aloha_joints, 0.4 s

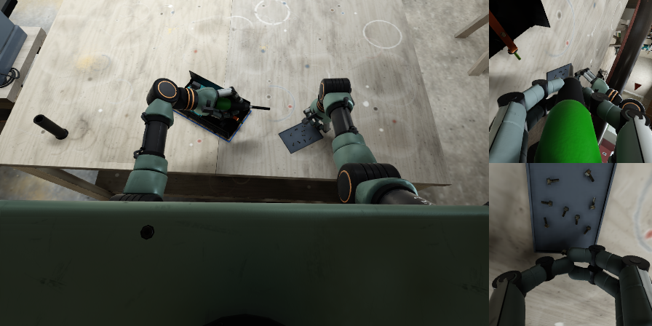R joints 26 1 53 -2 -71 -36, 575 -260 46, 13 -6 -99, 80 60 7, 0, tips 0 -5 128, 12 5 130, -12 4 130. L joints 13 -3 78 52 -74 110, 558 34 185, 28 -79 -55, 32 -47 83, 20, tips 0 20 145, 12 -16 147, -12 -17 146. Torso joints 855. Base. Camera 111 0 830, 36 0 -93, 1 -100 0
[0.235, -0.047, 1.355, 0.908, -1.287, 1.926, 0.16, 0.000, 0.020, 0.145, 0.012, -0.016, 0.147, -0.012, -0.017, 0.146, 0.453, 0.017, 0.926, -0.041, -1.244, -0.632, 0.00, 0.000, -0.005, 0.128, 0.012, 0.005, 0.130, -0.012, 0.004, 0.130, 0.855, 0.000, 0.000, 0.000]

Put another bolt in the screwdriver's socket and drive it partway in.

[0.234, -0.047, 1.359, 0.907, -1.289, 1.928, 0.04, 0.000, -0.012, 0.129, 0.012, 0.010, 0.134, -0.012, 0.011, 0.132, 0.455, 0.024, 0.928, 0.020, -1.244, -0.577, 0.00, 0.000, -0.003, 0.127, 0.012, 0.004, 0.129, -0.012, 0.004, 0.129, 0.855, 0.000, 0.000, 0.000]
